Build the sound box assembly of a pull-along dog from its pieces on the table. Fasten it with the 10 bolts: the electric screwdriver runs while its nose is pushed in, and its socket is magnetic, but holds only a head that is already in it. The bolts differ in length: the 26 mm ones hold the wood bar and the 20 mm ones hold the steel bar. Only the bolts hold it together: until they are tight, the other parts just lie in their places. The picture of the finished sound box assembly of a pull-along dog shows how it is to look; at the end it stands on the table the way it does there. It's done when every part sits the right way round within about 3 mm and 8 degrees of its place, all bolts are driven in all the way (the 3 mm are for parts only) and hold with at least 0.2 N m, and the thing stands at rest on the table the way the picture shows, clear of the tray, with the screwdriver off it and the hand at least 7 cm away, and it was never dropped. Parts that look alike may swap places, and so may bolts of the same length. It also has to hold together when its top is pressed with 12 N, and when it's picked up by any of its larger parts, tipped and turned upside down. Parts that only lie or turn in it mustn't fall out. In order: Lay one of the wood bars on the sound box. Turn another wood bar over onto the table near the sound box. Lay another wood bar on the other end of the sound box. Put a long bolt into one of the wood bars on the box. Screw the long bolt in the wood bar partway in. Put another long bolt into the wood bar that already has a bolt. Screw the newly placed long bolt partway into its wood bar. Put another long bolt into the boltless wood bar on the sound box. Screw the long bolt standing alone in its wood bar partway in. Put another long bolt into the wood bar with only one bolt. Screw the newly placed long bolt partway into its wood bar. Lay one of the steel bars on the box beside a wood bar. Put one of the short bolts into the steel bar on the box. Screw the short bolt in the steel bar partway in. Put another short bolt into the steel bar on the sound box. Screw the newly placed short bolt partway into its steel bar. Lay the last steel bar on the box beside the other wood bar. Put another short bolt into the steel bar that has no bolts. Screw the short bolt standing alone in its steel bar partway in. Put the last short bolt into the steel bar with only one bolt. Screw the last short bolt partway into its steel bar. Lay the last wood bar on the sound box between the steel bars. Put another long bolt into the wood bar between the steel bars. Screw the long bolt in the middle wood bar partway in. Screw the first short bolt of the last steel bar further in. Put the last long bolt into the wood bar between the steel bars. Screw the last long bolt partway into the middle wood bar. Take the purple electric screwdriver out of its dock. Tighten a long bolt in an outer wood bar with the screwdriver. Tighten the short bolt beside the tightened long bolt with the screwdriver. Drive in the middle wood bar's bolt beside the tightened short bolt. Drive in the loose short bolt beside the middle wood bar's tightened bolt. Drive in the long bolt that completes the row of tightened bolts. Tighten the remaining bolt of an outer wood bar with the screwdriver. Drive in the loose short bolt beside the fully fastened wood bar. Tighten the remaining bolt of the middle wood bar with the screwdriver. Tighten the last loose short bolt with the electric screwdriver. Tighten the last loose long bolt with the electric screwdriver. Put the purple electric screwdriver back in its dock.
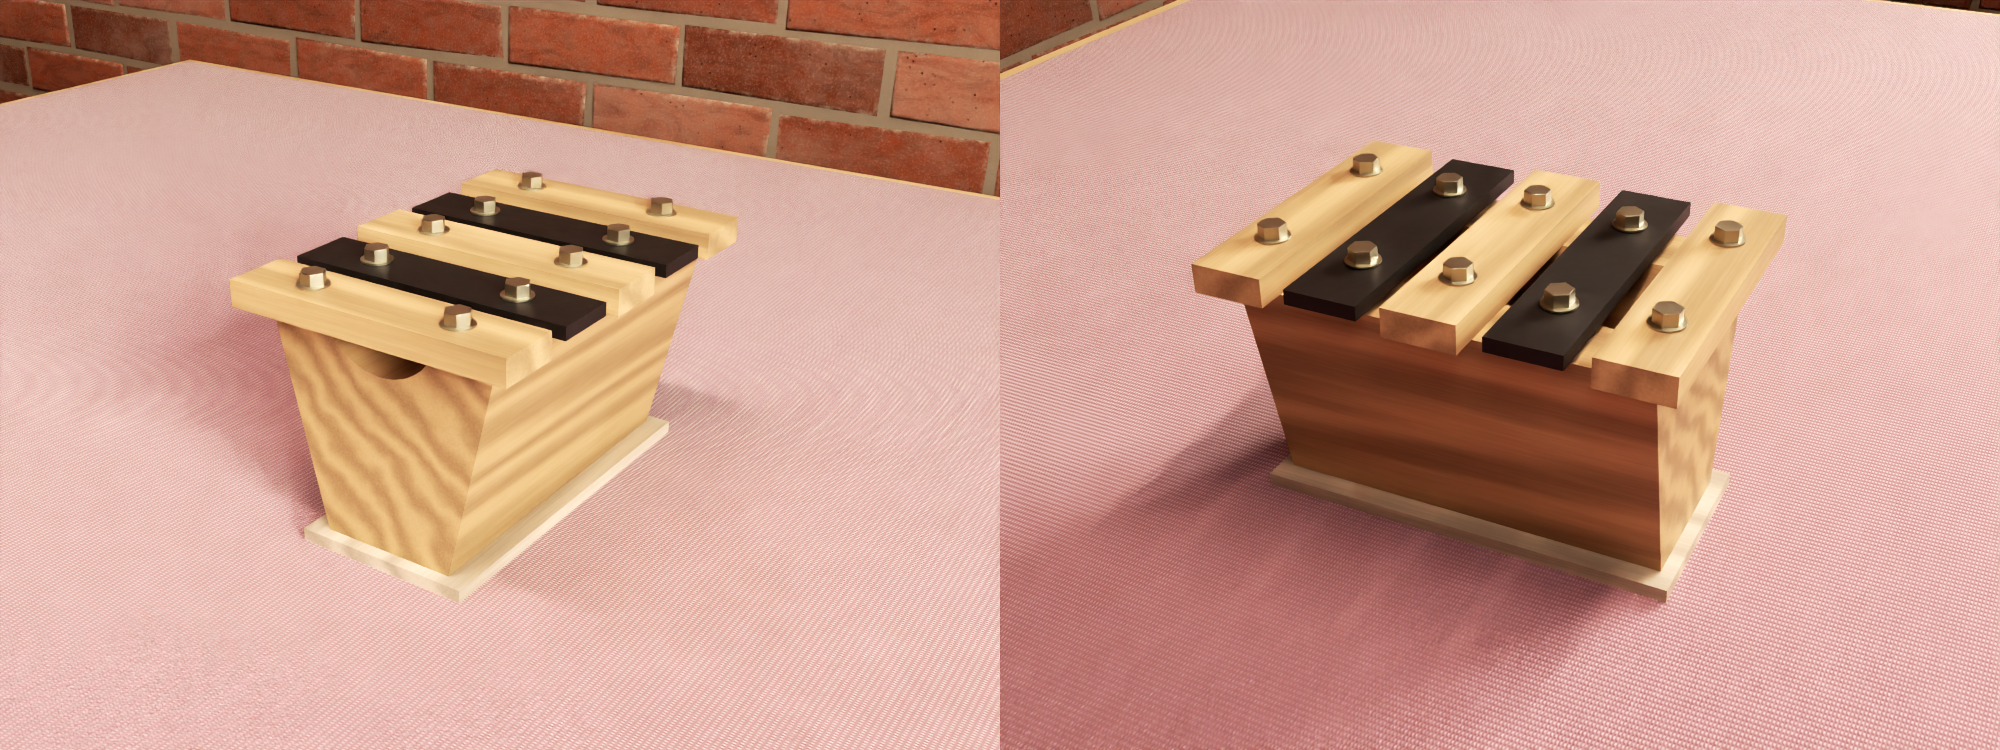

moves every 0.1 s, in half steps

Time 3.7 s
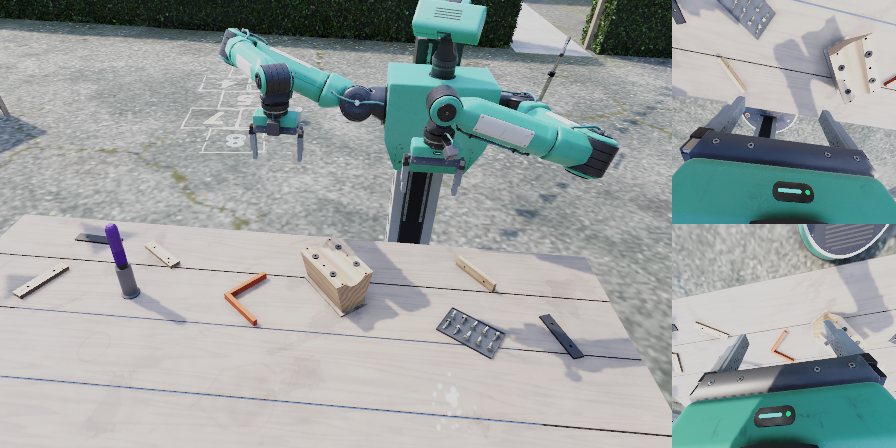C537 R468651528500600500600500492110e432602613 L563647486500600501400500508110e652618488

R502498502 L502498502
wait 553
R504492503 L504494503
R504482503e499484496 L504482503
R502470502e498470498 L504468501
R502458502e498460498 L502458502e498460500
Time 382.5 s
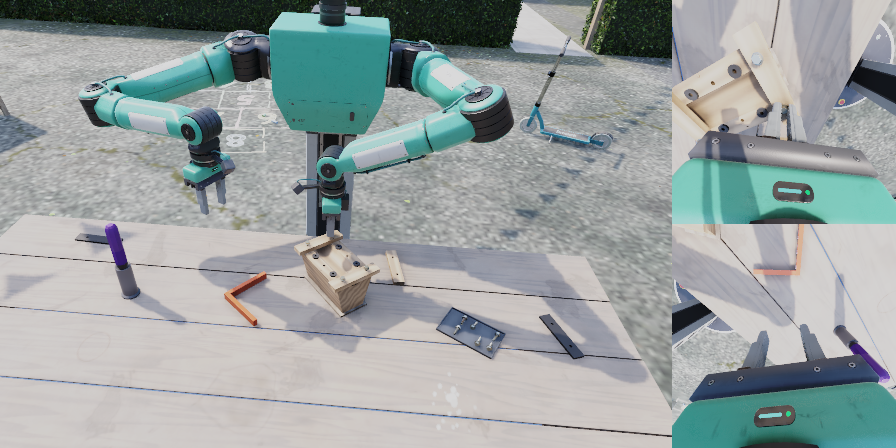C537 R432665488501600500444500417046e355621541 L505693501500600500501500600009e585594483

hold
hold
hold
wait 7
L502496502500500500513
hold
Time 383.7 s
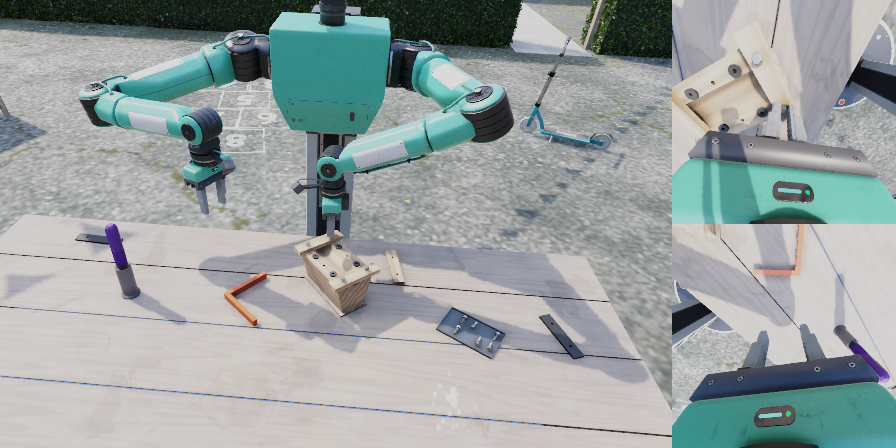C537 R432665488501600500444500417046e355620541 L505693501500600500501500600021e585594483

hold
hold
L502498500
hold
hold
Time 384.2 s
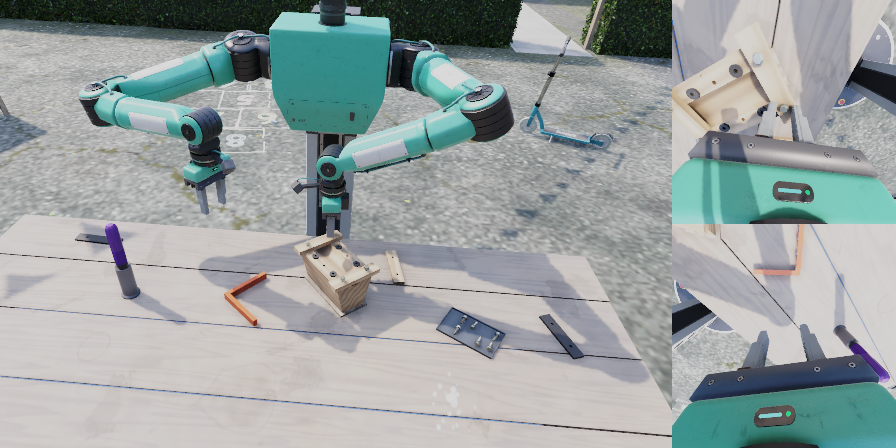C537 R432665488501600500444500417046e355620541 L505692501500600500501500600022e585594483

hold
hold
hold
hold
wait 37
R495500503500504500500 L502498502
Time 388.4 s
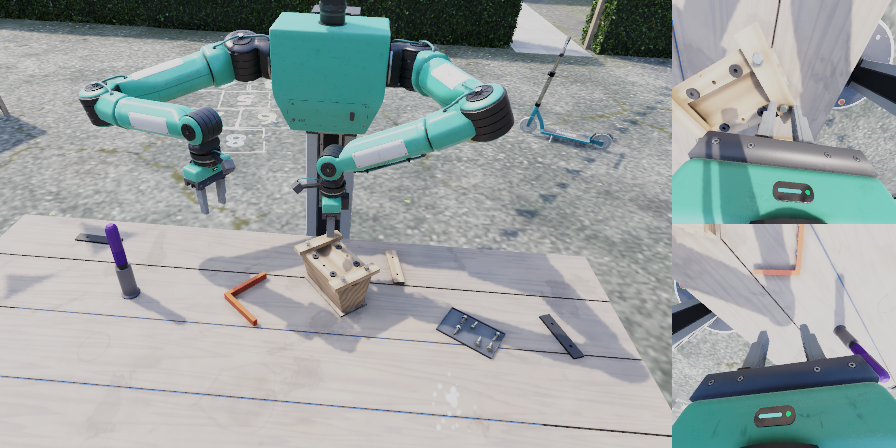C537 R431665488501600500443500417046e355620541 L505692501500600500501500600022e585594483

R484506509500514500500 L502494502
R469512514500526500500 L501484504
R452518519500536500500 L501470504500496500500
R436524524500548500500 L512458500498484500500
R427530529500556500500 L532450494500466500500
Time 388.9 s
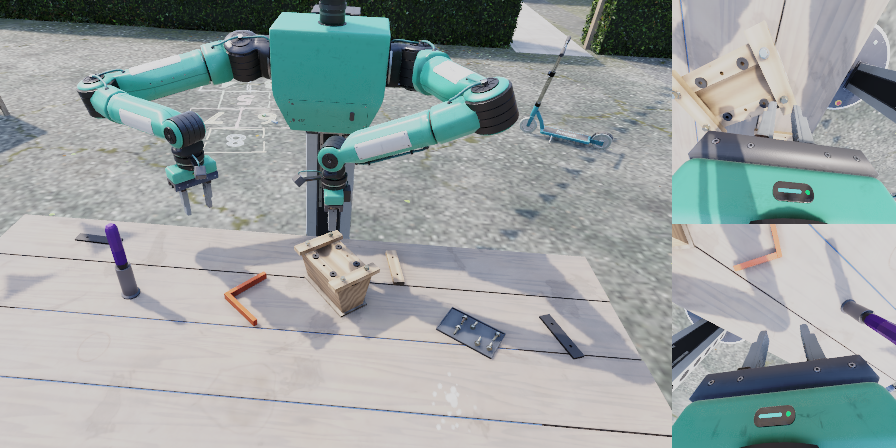C537 R419671492501600500420501440046e349620552 L507685501500600500492500600022e587590484

R425534530500560502500 L553454488500448500500
R425536530500562502500 L575468480500434500500
R425538532500562500504 L588480474500426500500e594486539
R423538532500562500500 L591482471500424500500
R421536532500560500500 L589480472500424500500
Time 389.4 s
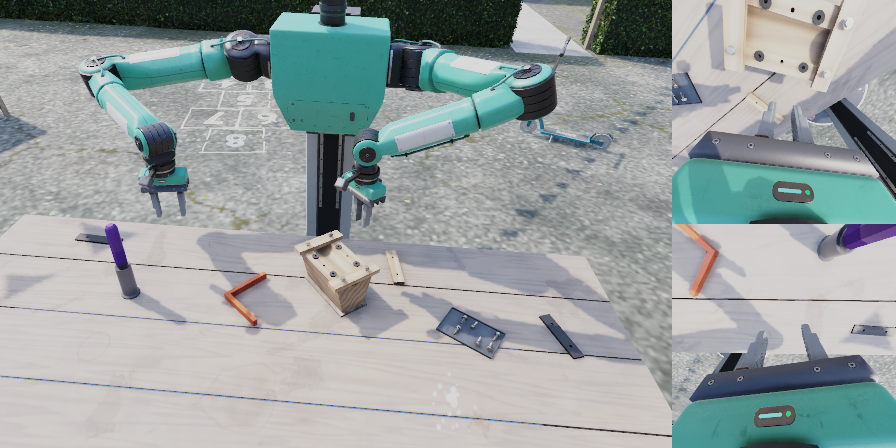C537 R397681501501600499400501494050e342615573 L528678494500600500434500575022e610585493

R416536533500560500500 L588480474500424500500
R416536533500562502500 L590482475500424500500e582494559
R414536532502562502500 L592484477500424500500
R416536533500560500503 L590482477500424500500
R416534533500562500500 L590480477502424498500
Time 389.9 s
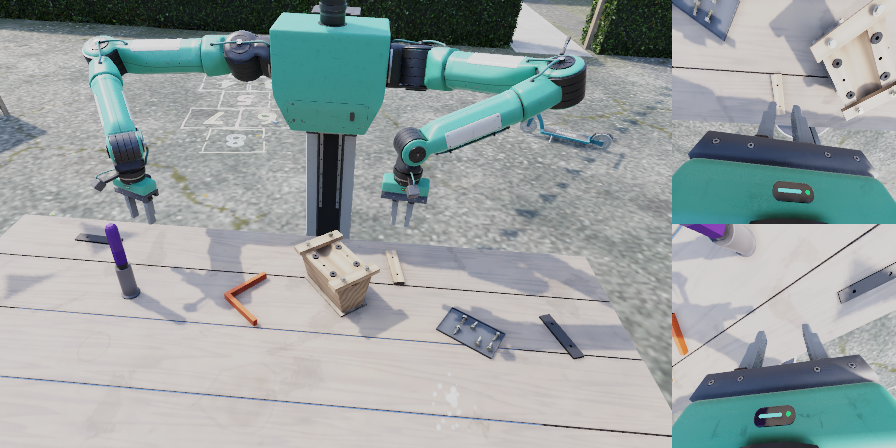C537 R374692509501600499414501550053e340606589 L552673487500600500401500512022e634585510

R418530533500562502500 L588478478502424498500e559500564
R416532533500562502500 L586478478500424500500
R417534531500560500500 L584478477498424500500
R417534529500560500500 L584480475500424498500e540504555
R417536531500562500504 L580484475500428498500
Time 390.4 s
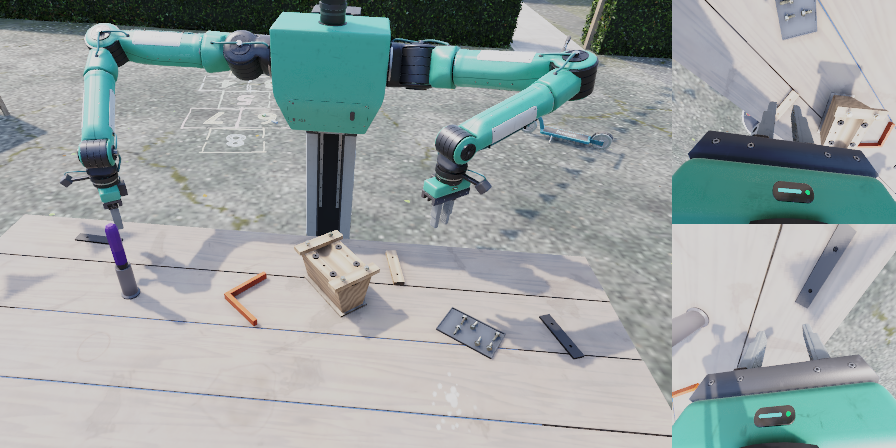C537 R351701517500600500456500590053e340600597 L575667481500600501418500443022e649587528

R416534533500562502500 L571486479500438498500
R420532536500560502497 L558488485500450500500
R425528532500558502500 L543490488500462500500
R437530529500550500500 L528494493498478500500
R451534521500538500500 L511498496498490500500
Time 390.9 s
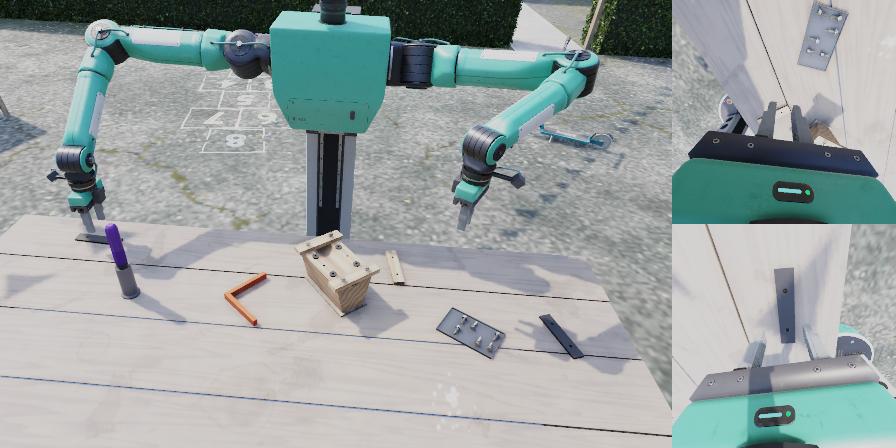C537 R331711525500600500507500600054e340598598 L587665477500600500444500417022e654589537

R469536512500524500500
R487534506500510502500
R498524502 L502498502
R502510500
hold
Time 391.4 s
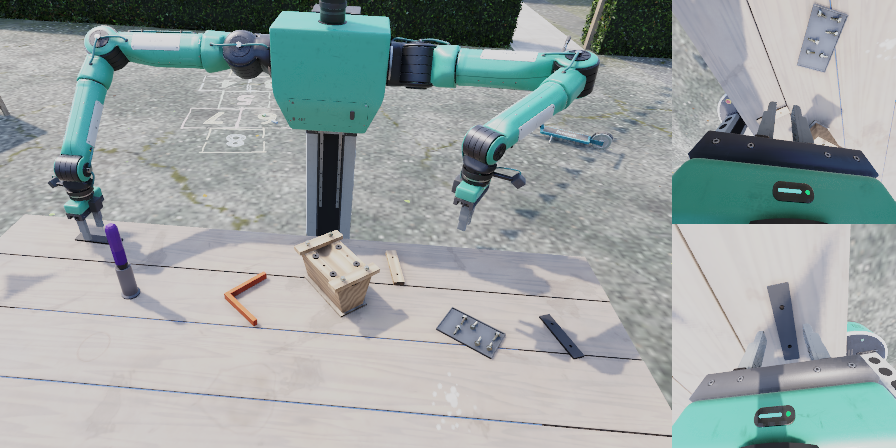C537 R328718526499600500514500599054e340601596 L586665477500600500444500417022e654589537

hold
hold
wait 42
R506498501500500500497
R518504501
R529508499500500500496
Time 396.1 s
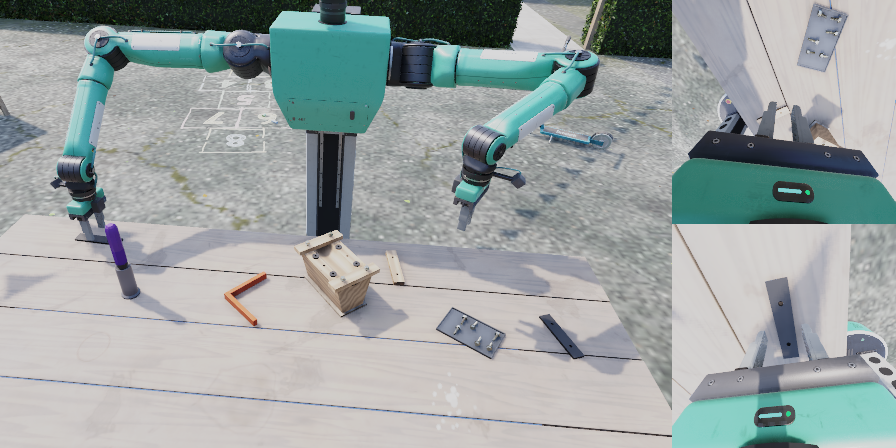C537 R330718526499600500514500599047e340601595 L586665477500600500444500417022e654589537

R535510501
R533510500
R522512502
R510512502500500498500
R502514502
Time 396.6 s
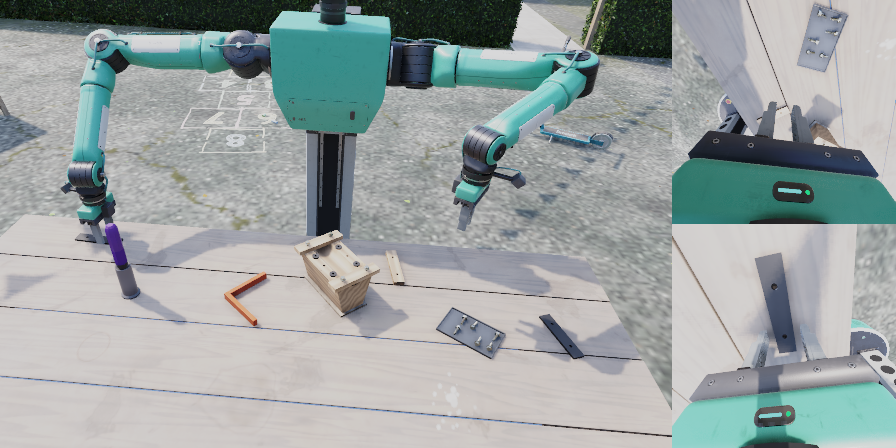C537 R336722526500600500514500599047e340603594 L586665477500600500444500417022e654589537

R500514502
R502514502
R502510502
hold
hold
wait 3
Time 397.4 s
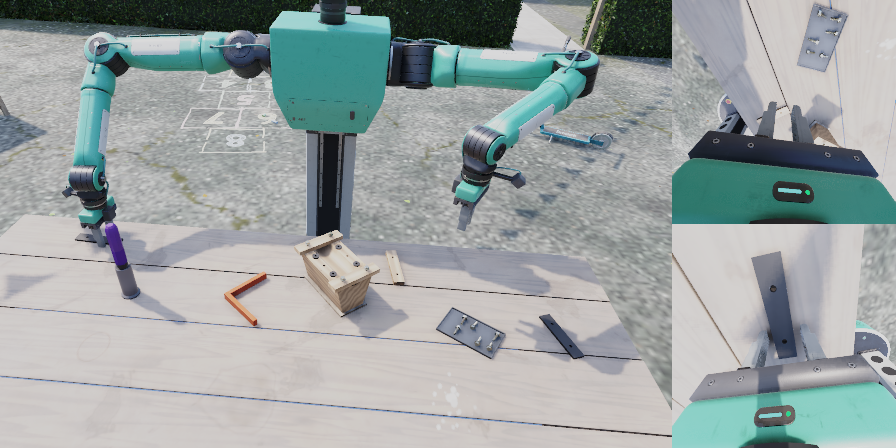C537 R336725526500600500514500599047e340605593 L586665477500600500444500417022e654589537

R500498500500500500460
R500498500500500500460
R502498502500500502461
R502498502
R502498502500500500500
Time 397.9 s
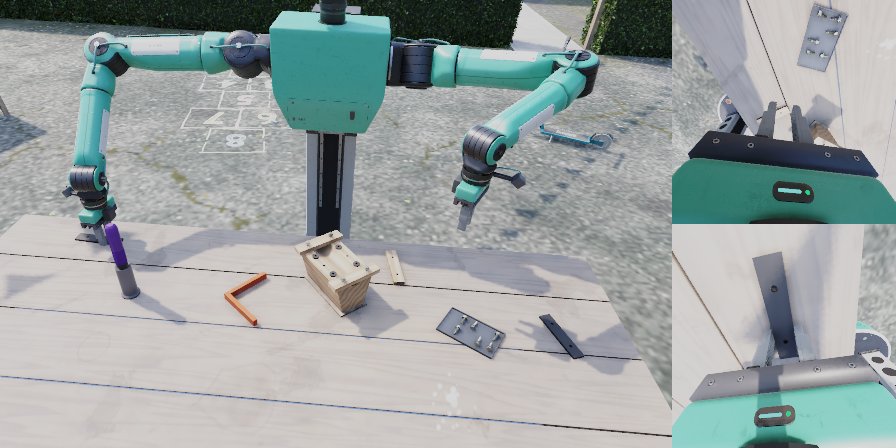C537 R336725526500600500514500599030e340605593 L586665477500600500444500417022e654589537

hold
hold
hold
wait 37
R502488502500500498500 L491498502502498502500
R506472503499502496500 L475498505502492509500
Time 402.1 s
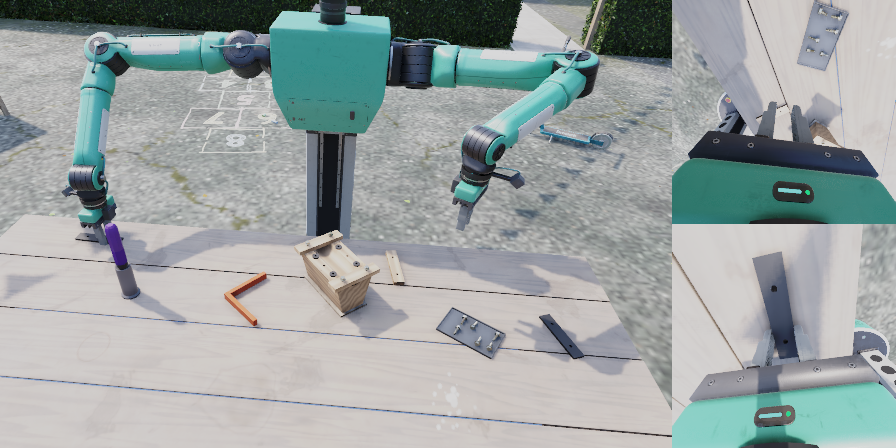C537 R336724526501600500515500599030e340605593 L585665477498600501445500416022e654589537

R517456497498504489500 L454498505505486517500e491494484
R535444488499504482500 L438496506507482526500
R559444481501504476500 L422494505508476532500
R584452475499506471500 L411496507511472537505
R597456470500508467500 L402496510513470539500e486506475
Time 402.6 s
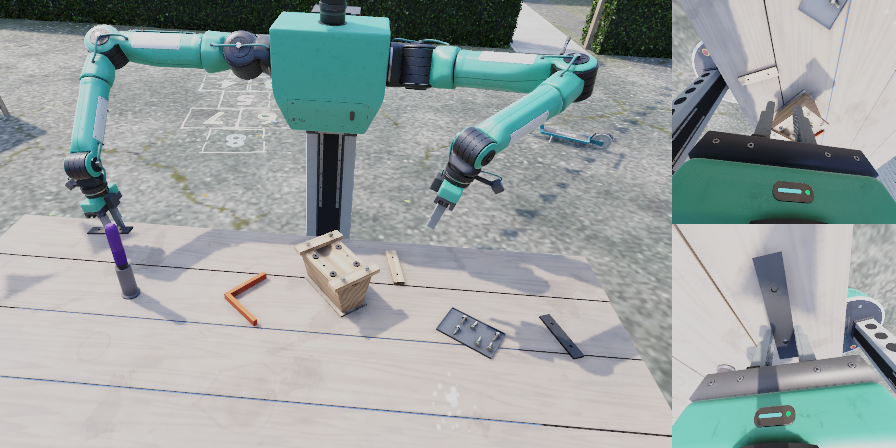C537 R351711521522598499519497598030e340601596 L564664478471596506465495406027e651589532

R597456470500508467500 L403492508515470540507
R598456466500508467500 L398490509517470540500
R600456468501508465500 L398490509517472540509
R599458470501508465500 L400492511519474538500e482520468
R597458474501506465500 L402492512523474539507
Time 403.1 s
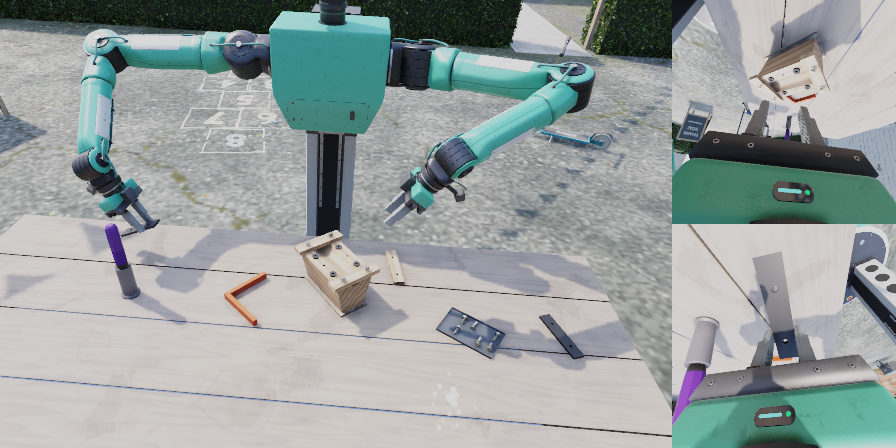C537 R377700512551586497524489596030e340603593 L537662480438578509491505400050e647593524

R596456476502506466500 L400490513525474539500
R596456476503506464500 L396488513525476539500e471536462
R599456472503506464500e501524472 L394486510525478539500
R601460473505506464500 L397486507527480540500
R599460472505506464500 L401486505529482540500
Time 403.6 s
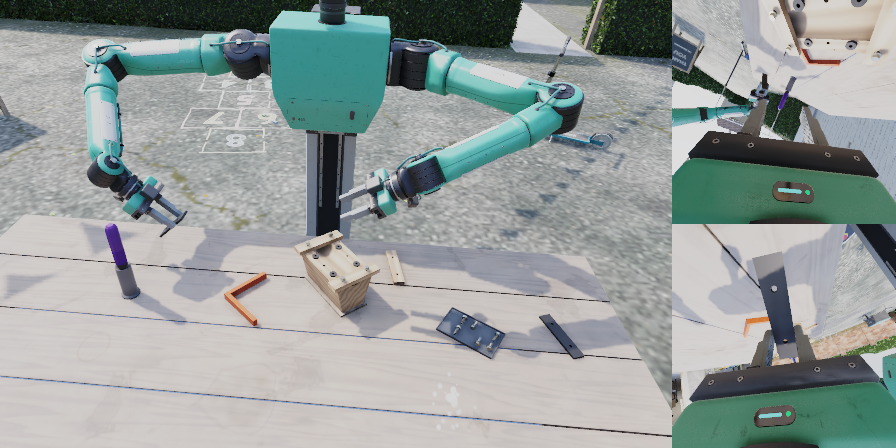C537 R403689505576565496524477594030e340608587 L508659482414549510506529405050e639602513

R599464474505506464500 L405492508529484538500
R593456471503506464500 L415488508524488533500
R595456471503504462500 L425490508519490526500
R597454474505504464500e511536455 L438496506513492517500
R595452471505504464500 L448504506506496509500
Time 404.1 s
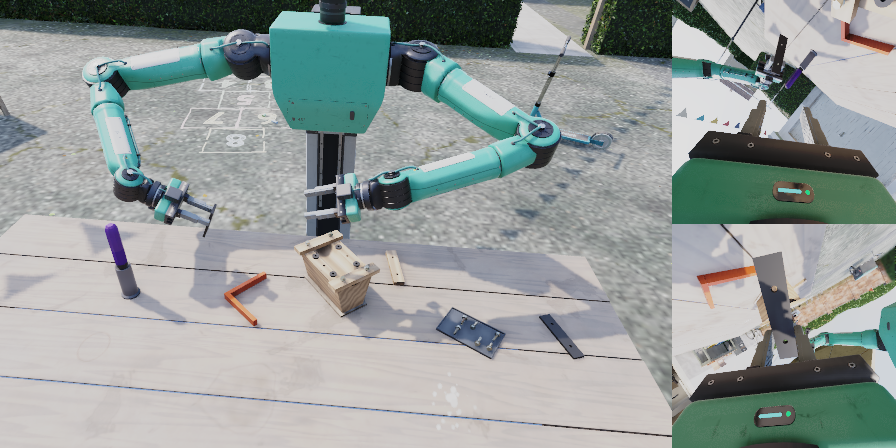C537 R429678497593537495519466592030e342618578 L487658483404527508506548413050e628621506

R593450471505504464500 L460508507
R593452471507504463500 L468508506
R593450471507502463500 L481506504
R595452471505502464500
R594450469505502464500
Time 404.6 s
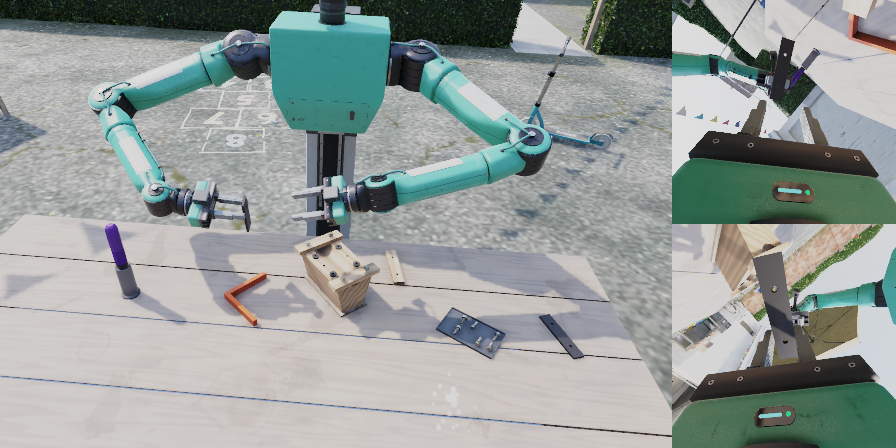C537 R454665488600503494507456590030e348631565 L481660484404526508506548413050e622625502

R591452473507502465500
R580458475504502466500
R570464477504502470500e541556455
R554474484505500476500
R539480489503500484500
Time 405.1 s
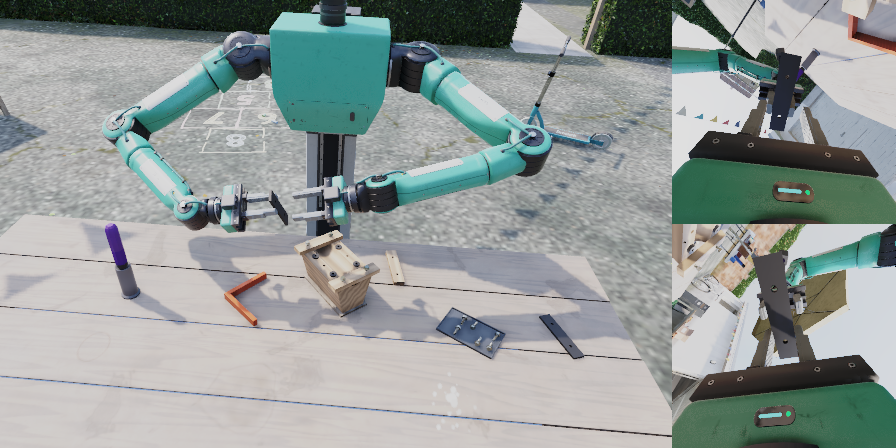C537 R473656482597477493495452587030e358646554 L482660484404526508505548413050e622625502

R520486494502500490500
R508492500
hold
hold
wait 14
L500498502500500500494
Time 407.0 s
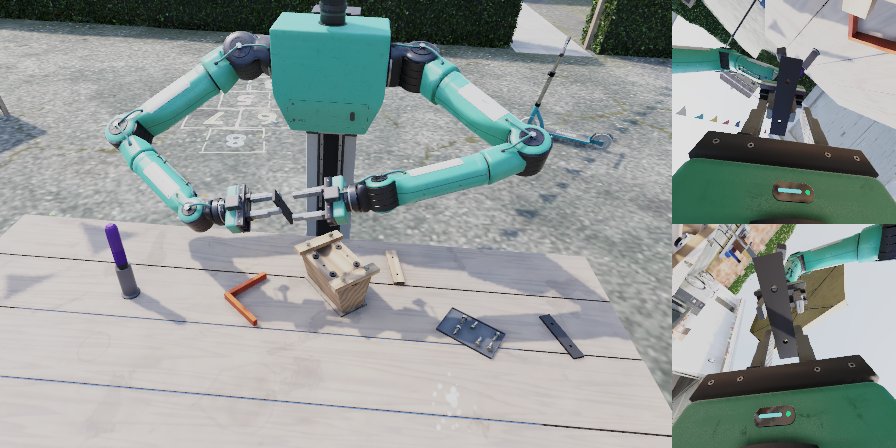C537 R474655481596474493494451587030e360649552 L482660484404526508505548413050e622625502

L493498503
L485498505500498502493
L481498504
L483498505
L487500504
